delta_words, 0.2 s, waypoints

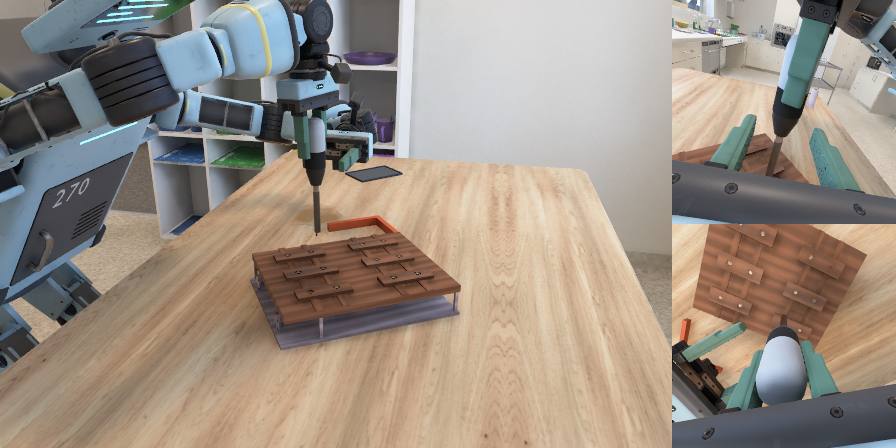R -43 255 968, 4 100 -1, -57 1 -82, 36. L -21 291 1006, -33 8 -94, -94 0 33, 58. Base. Camera 1286, 0 38 93, 100 1 0

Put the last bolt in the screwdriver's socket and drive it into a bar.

R right 0 tipaway 0 close 36 L left 8 up 12 near 23 tipaway 0 B500500500
